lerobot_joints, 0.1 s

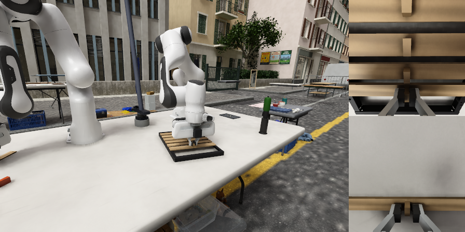R joints -93 19 5 158 -30 3 -111, 121 -720 20, 0 0 -100, -80 60 0, 17. L joints -106 -38 148 121 39 32 -189, 493 4 38, 0 0 -100, 37 93 0, 7. Camera 1008 -524 355, -76 61 -25, 62 78 2
{"right_j1.pos": -92.5, "right_j2.pos": 19.0, "right_j3.pos": 5.1, "right_j4.pos": 158.0, "right_j5.pos": -29.5, "right_j6.pos": 3.4, "right_j7.pos": -111.2, "right_grip.pos": 21, "left_j1.pos": -105.6, "left_j2.pos": -37.9, "left_j3.pos": 147.5, "left_j4.pos": 121.0, "left_j5.pos": 39.0, "left_j6.pos": 31.7, "left_j7.pos": -189.0, "left_grip.pos": 8}

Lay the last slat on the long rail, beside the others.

{"right_j1.pos": -92.6, "right_j2.pos": 19.0, "right_j3.pos": 5.1, "right_j4.pos": 158.0, "right_j5.pos": -29.5, "right_j6.pos": 3.4, "right_j7.pos": -111.2, "right_grip.pos": 0, "left_j1.pos": -105.7, "left_j2.pos": -38.1, "left_j3.pos": 147.6, "left_j4.pos": 120.9, "left_j5.pos": 39.0, "left_j6.pos": 31.7, "left_j7.pos": -189.1, "left_grip.pos": 0}
